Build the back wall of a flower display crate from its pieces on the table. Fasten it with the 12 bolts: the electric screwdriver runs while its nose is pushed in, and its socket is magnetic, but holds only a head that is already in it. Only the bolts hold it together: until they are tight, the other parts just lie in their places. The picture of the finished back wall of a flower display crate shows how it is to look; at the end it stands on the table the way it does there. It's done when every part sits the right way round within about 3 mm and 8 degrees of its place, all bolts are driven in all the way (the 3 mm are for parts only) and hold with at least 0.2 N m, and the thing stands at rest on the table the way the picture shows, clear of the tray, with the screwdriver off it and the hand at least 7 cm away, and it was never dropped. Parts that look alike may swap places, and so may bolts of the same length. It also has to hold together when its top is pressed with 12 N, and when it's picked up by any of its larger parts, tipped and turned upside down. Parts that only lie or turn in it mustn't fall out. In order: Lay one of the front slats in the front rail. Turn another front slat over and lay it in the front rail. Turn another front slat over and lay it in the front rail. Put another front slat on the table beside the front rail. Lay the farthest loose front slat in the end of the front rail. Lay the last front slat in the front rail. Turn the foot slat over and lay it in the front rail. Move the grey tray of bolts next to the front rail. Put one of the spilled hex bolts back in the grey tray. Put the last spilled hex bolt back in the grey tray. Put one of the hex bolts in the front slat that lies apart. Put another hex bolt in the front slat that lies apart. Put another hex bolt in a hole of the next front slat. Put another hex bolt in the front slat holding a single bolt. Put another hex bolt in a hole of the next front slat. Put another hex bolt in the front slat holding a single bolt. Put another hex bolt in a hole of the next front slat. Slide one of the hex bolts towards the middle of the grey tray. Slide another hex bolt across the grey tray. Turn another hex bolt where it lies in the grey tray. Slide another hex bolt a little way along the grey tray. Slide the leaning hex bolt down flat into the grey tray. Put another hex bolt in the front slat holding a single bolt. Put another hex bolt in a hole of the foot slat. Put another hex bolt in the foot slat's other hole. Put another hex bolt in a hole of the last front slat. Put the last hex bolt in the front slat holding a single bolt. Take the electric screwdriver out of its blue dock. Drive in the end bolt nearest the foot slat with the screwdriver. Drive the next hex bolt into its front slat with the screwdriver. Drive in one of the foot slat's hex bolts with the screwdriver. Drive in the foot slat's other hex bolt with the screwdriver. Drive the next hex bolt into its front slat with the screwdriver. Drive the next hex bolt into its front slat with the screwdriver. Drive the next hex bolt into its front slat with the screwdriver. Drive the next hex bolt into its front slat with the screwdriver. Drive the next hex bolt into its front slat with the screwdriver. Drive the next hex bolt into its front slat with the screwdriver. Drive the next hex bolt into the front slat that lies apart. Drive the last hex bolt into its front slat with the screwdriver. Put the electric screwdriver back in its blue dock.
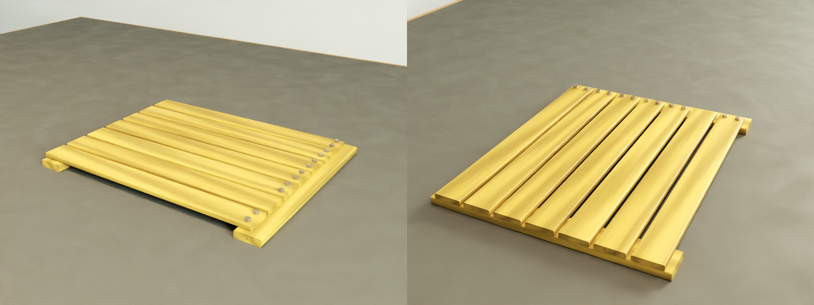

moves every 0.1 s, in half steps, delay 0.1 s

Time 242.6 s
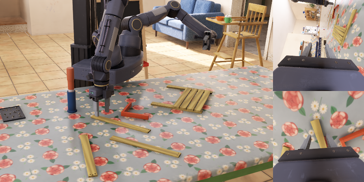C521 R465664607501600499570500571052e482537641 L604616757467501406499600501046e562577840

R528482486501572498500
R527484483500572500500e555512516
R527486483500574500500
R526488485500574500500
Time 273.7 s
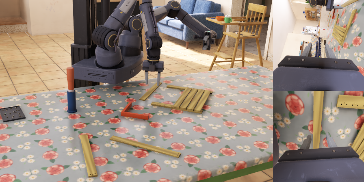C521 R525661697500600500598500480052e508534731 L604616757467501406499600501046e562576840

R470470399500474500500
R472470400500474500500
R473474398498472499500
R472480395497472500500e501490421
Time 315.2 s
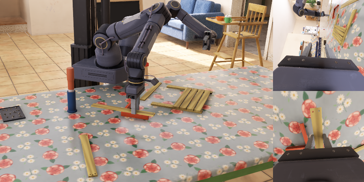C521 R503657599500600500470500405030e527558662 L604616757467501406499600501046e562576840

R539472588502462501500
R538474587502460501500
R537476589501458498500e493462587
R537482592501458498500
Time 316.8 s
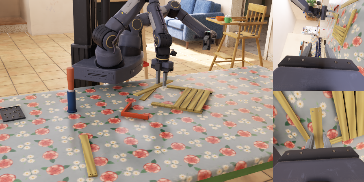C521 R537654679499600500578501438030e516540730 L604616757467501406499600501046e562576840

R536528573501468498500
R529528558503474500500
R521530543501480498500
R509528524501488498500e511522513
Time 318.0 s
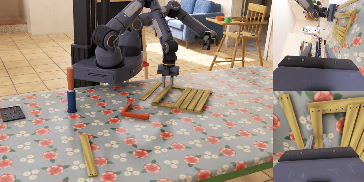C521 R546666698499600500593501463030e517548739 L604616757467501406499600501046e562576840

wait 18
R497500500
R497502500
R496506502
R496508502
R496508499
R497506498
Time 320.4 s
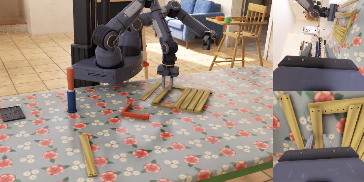C521 R546668698499600500593501463030e517548739 L604616757467501406499600501046e562576840

hold
R498502499
hold
hold
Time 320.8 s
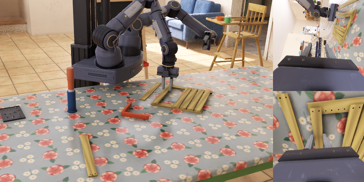C521 R546669698499600500593501463030e518549739 L604616757467501406499600501046e562576840

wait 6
R497498498
hold
hold
hold
R498500499
hold
hold
R498498499500500500514
R498498499500500500507
hold
hold
hold
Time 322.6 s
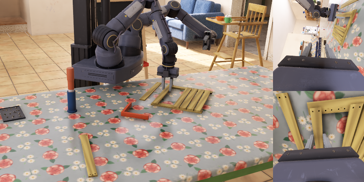C521 R546669698499600500593501463030e518549738 L604616757467501406499600501046e562576840

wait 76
R498498499
R497492500
R494484501
R487474508
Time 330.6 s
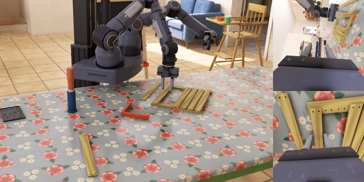C521 R546668698499600500593501463037e518549738 L604616757467501406499600501046e562576840

R478466516498500499515
R469462529
R458468541
R452478549501500498500
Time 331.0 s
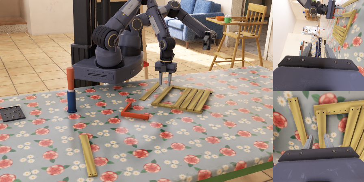C521 R542662702500600499593500463037e510544742 L604616757467501406499600501046e562576840

R449492552e445486534
R456508547
R468522534
R480526520
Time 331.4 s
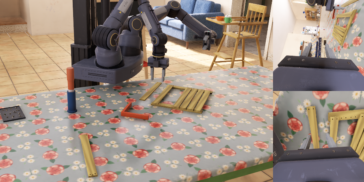C521 R532660712500600500593499463052e499540748 L604616757467501406499600501046e562576840

R490524510
R495518504
R497512500
hold
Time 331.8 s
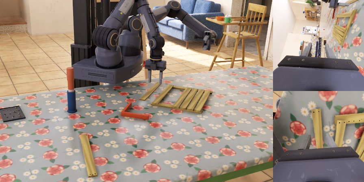C521 R530665715500600500593500463052e501542750 L604616757467501406499600501046e562576840

hold
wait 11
R498500499500500500490
R498502499
R497506498
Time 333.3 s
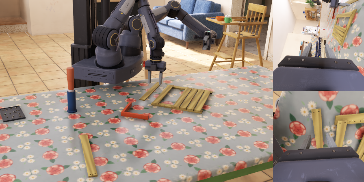C521 R530666715500600500593500463052e501543749 L604616757467501406499600501046e562576840

R497512498
R497518498
R500518497
R498516499
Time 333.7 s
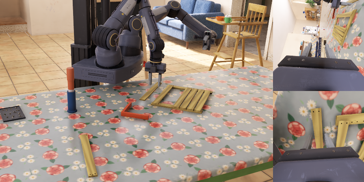C521 R530669715500600500593500463042e504544749 L604616757467501406499600501046e562576840

R498512499
R497506500
hold
R497500500
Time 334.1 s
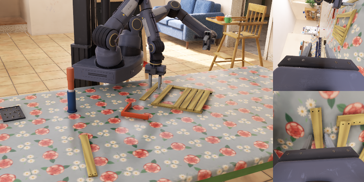C521 R530671715500600500593500463042e506545748 L604616757467501406499600501046e562576840

R498500499
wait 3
R498500499
R498502499
hold
hold
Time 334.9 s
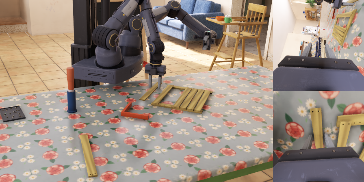C521 R530671715500600500593500463042e507546748 L604616757467501406499600501046e562576840

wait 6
R498500499501500498479
Re498504506
hold
hold
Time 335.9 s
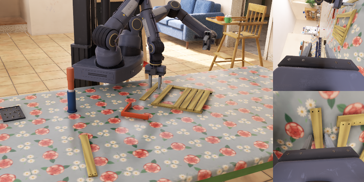C521 R530672715501600500593500463042e507546748 L604616757467501406499600501046e562576840

hold
hold
R496494499
R496484499
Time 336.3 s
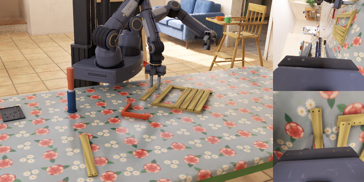C521 R530672715501600500593499463030e506546749 L604616757467501406499600501046e562576840

R494470501
R494456501
R496456499
R500464497
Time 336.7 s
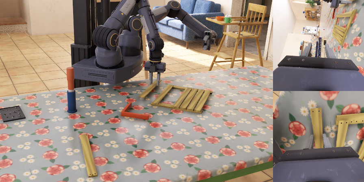C521 R529666715501600500593499463030e501542749 L604616757467501406499600501046e562576840

R500476497
hold
hold
hold
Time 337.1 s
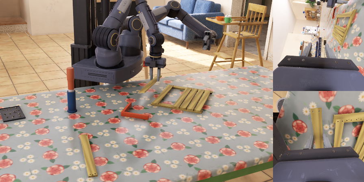C521 R529661715501600500593500463030e497539749 L604616757467501406499600501046e562576840

hold
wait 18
R501496496
R510494490
R521490481
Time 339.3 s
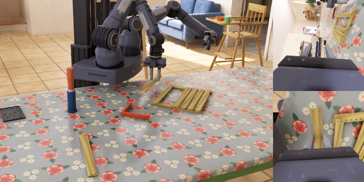C521 R530660714501600500593500463030e497539749 L604616757467501406499600501046e562576840

R535486473
R548482465
R561480453e541516485
R570486445497502500500
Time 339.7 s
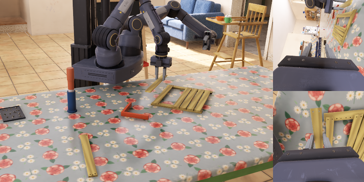C521 R539657708501600501593500463030e501540746 L604616757467501406499600501046e562576840

R573498444
R572508446
R564516450
R552522459
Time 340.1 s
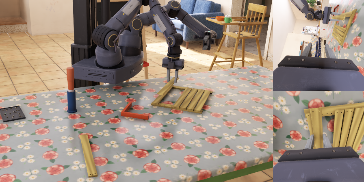C521 R554658697500600499593500463030e513545741 L605616757467501406499600501046e562576840

R538528468
R523528479
R510524490
R502518497
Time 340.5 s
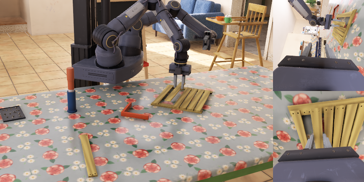C521 R561663691500600499593500463030e522551735 L604616757467501406499600501046e562576840

R500512500
R499506502
hold
hold
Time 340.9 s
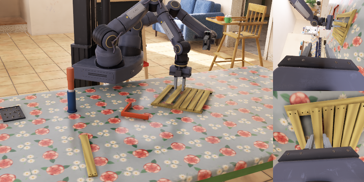C521 R562666692500600499593500463030e524553734 L604616757467501406499600501046e562576840

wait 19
R498500499
R500502500502498501500
R500504500
R498506499
R498506499
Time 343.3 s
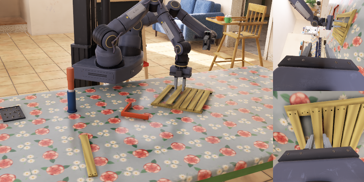C521 R562666692500600500593500463030e525553733 L604616757467501406499600501046e562576840

R498504499
R498502499
hold
R498500499
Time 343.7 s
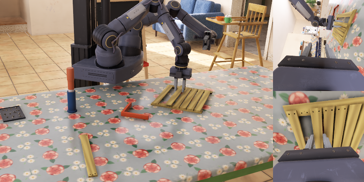C521 R562668692500600500593500463030e525554733 L604616757467501406499600501046e562576840

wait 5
R498498499500500500514
R498498499500500500507
hold
hold
hold
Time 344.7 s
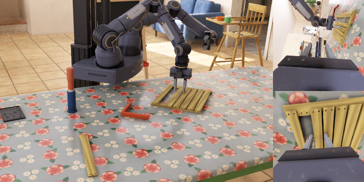C521 R562668692499600500593500463043e525554733 L604616757467501406499600501046e562576840

hold
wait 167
R498492499e499502504
R497484498
R488476489501504498500
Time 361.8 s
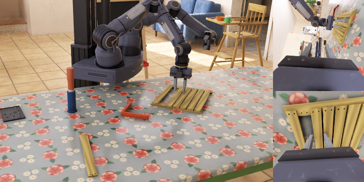C521 R562667691499600500593500463037e525554733 L604616757467501406499600501046e562576840

R479472477501512498515
R470470460500520500500
R457470446500528500500e496482482
R444472431500534500500
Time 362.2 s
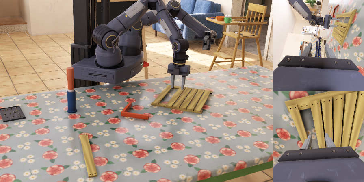C521 R558661686500600500589500454051e523550732 L604616757467501406499600501046e562576840

R434472422500540500500
R430474419500542500500
R432474420500544500500e505484456
R433476419500544500500
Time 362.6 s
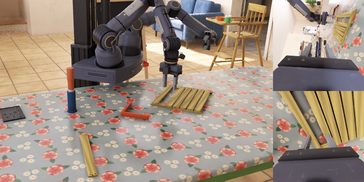C521 R545656670500600500572500430052e523544724 L604616757467501406499600501046e562576840

R435480423500544500500
R432484420499544502500
R430486419499544502500e513502442
R430486416500544500500
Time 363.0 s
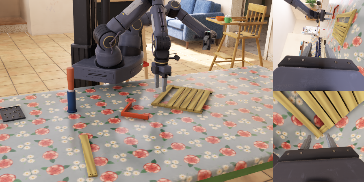C521 R531652653500600500546500411052e524541713 L604616757467501406499600501046e562576840

R431486418500544500500
R430490416500544500500e513510428
R430494416499544502500
R431496418500544500500
